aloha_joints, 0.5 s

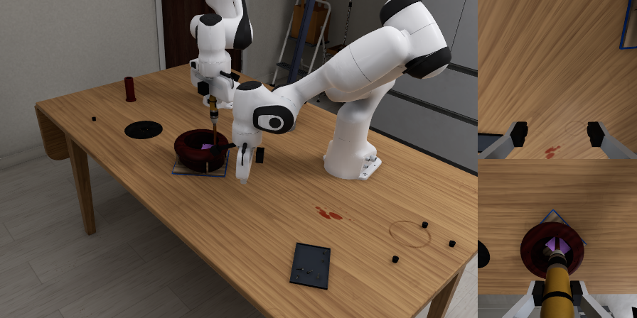R joints 26 1 23 134 2 47 47, 386 19 229, -4 0 -100, 0 100 0, 30. L joints -78 44 81 148 -67 49 -172, 467 276 114, 0 0 -100, -76 -66 0, 71. Camera 1236 1090 859, -57 -63 -53, -75 66 3
[-1.361, 0.772, 1.417, 2.575, -1.169, 0.849, -3.001, 0.88, 0.456, 0.015, 0.396, 2.334, 0.039, 0.826, 0.828, 0.37]

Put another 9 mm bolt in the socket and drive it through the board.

[-1.362, 0.772, 1.417, 2.575, -1.169, 0.848, -3.001, 0.88, 0.458, 0.015, 0.399, 2.337, 0.038, 0.823, 0.834, 0.00]
